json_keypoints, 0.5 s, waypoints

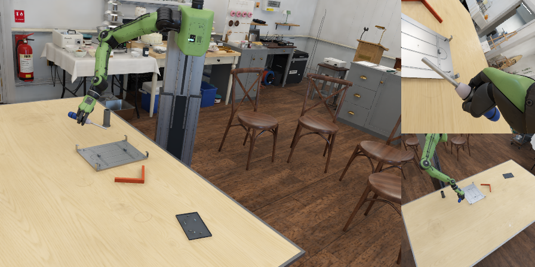R 276 -560 875, -9 -33 -94, 97 -25 0, 4, tips 15 38 123, 24 58 124, 5 57 123, -10 43 56. Base. Camera 2054 -379 1657, -89 23 -40, 18 97 15
{"arm": {"points": [286.9, -520.5, 987.6, 264.6, -557.2, 874.9, 288.3, -563.3, 874.8], "thumb": [15.4, 38.0, 122.6], "index": [23.7, 58.1, 124.0], "middle": [4.9, 56.9, 122.7], "ring": [-9.9, 43.0, 55.9]}, "base": [0.0, 0.0, 0.000]}

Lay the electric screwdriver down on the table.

{"arm": {"points": [227.4, -572.5, 962.7, 203.7, -583.1, 845.1, 217.1, -597.9, 845.4], "thumb": [17.4, 59.0, 113.6], "index": [21.8, 47.4, 120.2], "middle": [4.9, 47.1, 117.5], "ring": [-9.9, 41.9, 56.5]}, "base": [0.0, 0.0, -0.001]}
